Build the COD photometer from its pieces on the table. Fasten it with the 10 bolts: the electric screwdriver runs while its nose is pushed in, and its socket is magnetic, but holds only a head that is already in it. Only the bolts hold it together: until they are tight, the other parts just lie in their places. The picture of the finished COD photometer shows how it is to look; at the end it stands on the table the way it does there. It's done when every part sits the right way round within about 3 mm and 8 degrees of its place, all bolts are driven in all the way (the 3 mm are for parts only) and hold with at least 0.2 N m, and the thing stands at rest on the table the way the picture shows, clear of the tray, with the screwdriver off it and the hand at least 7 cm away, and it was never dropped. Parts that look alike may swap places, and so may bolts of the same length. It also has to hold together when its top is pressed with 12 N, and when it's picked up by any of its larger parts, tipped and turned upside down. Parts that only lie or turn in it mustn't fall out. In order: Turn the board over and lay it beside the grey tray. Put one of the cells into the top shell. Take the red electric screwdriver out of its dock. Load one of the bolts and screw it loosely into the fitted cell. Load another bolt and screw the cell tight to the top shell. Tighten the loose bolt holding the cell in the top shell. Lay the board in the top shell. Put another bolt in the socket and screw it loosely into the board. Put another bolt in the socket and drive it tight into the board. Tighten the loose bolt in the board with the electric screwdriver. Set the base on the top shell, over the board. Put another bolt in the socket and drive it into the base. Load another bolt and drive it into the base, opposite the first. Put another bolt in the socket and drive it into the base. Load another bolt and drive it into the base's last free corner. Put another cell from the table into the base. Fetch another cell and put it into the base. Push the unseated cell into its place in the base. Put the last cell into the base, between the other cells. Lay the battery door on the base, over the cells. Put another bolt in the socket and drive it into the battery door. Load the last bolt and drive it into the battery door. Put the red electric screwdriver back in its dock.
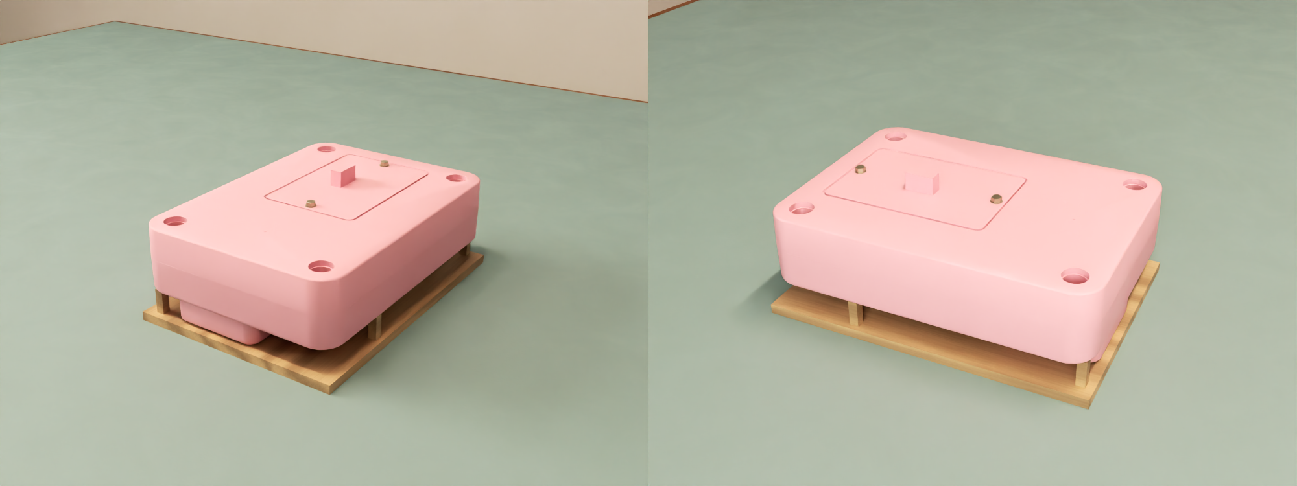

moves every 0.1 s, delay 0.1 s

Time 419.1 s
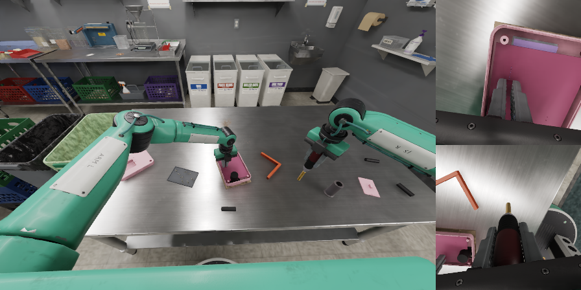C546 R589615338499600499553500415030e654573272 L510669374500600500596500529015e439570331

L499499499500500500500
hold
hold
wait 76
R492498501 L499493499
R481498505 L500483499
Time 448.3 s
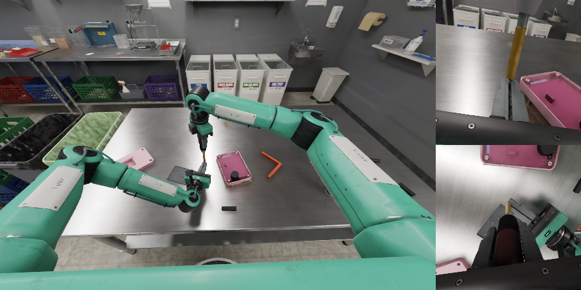C546 R484619365500600499553500415030e571574334 L484653366522515596598500478002e396591316

R500504498
R500507498
R500508498
hold
hold
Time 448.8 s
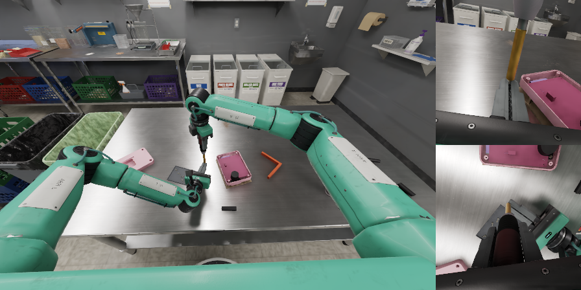C546 R484621365500600500553500415030e571574334 L484654365522517596598500478002e396591316

R501498498
R501495498
R501496498
hold
hold
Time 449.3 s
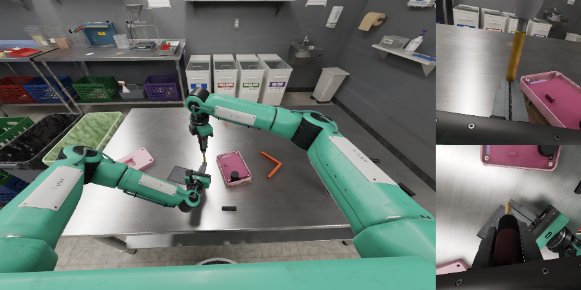C546 R484619365500600500553500415030e571574334 L484653366522516596598500478001e396591316

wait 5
R500499499
hold
hold
hold
hold
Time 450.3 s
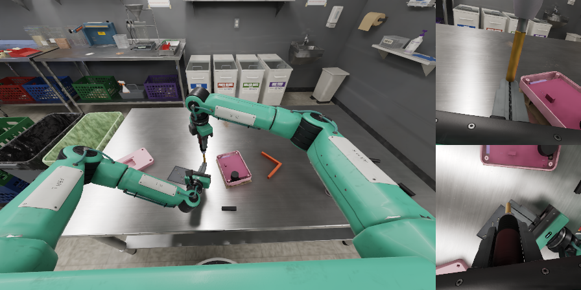C546 R484620365500600500553500415030e571574334 L484653366522516596598500478001e396591316

hold
hold
L501499499500501500514
L501499499500501500513
hold
R501498499
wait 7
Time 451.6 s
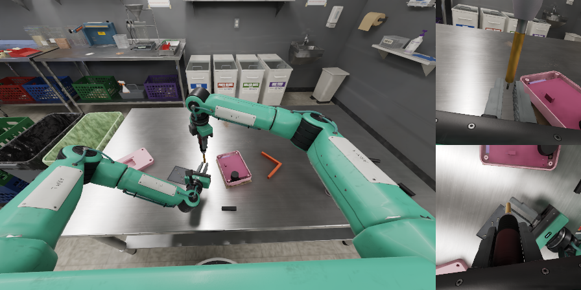C546 R484620365500600499553500415030e571574334 L484653366523516596597500477014e396591316

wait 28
R501492499
R501483499
R510480505
R523486513
R535492520 L508499500498499501500
R541495523 L519499501495497501500
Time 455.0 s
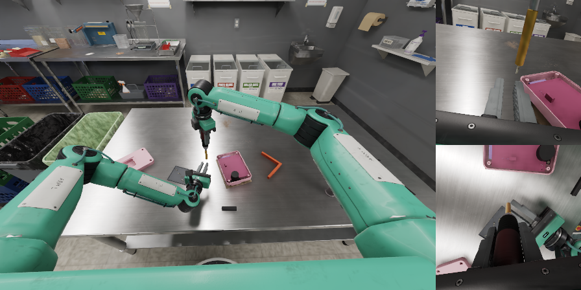C546 R490614369500600499553500415030e577571334 L484653366522516596597500477014e397591316

R544498524 L533499501492495501500
R545502523 L543501501489494501500e540505513
R543510521 L548502501487493501500
R542517520 L549502501486493502500
R541520521 L548503502486493502500
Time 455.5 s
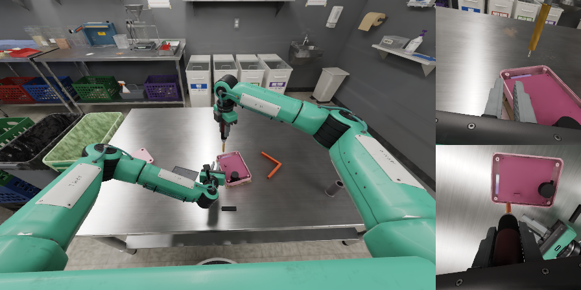C546 R512617381499600499553500415030e591572330 L503654367512533593599498487014e416595322

R540519522 L549502503486493501500
R533519518 L548502502486492501500e552504504
R524519513 L546502501487493501500
R514519507 L537507502490494501500
R505519502 L522516503493496501500
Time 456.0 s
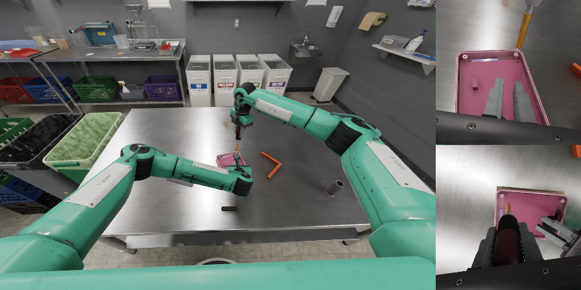C546 R529628391499600499553500415030e597576327 L528656369499555583600500501014e442598323

R499513499 L509521503
R497504499 L501521503
L499514502
hold
hold
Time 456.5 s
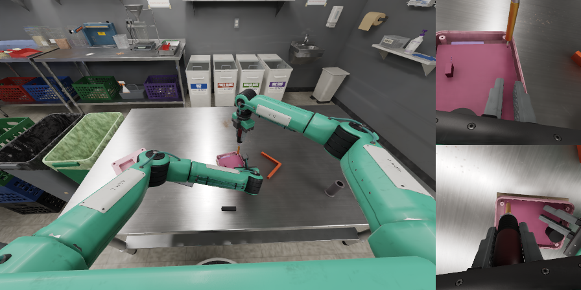C546 R529633391499600499553500415030e597578327 L533666371497559581600501503014e447602321

hold
hold
hold
hold
hold
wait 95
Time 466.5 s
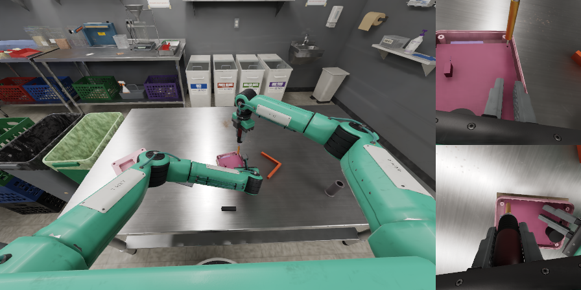C546 R529633391499600499553500415030e597578327 L532666371497559581600501503014e447602321

hold
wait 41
R499499499
R499502500
R499503500
hold
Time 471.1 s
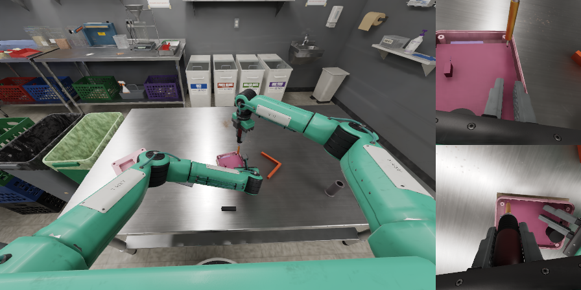C546 R529634392499600499553500415030e597578327 L532666371497559581600501503014e447602321

hold
hold
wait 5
R500499499
R500500499
R500501499
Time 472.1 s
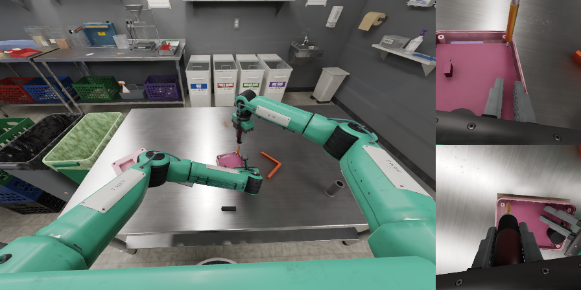C546 R530635392499600499553500415030e597578327 L532666371497559581600501503014e447602321

hold
R499500499
R499501499
R500501499
R500501499
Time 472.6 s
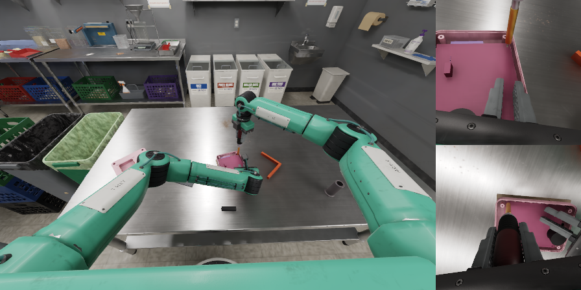C546 R530636392499600499553500415030e597579327 L532666371497559581600501503014e447602321

R500500499
R500500499
R499500500
R498499501
R498499500
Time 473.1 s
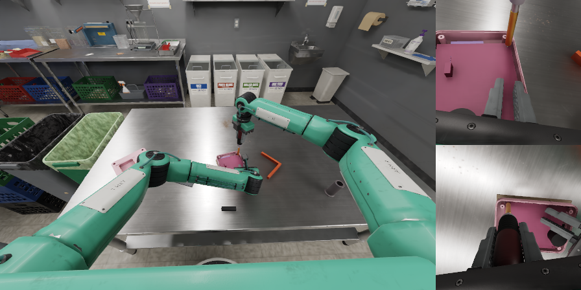C546 R530637392499600499553499415030e596580327 L532666371497559581600501503014e447602321

R498499498
R498499497 L499499499
R499499497
R500499497
R501499498
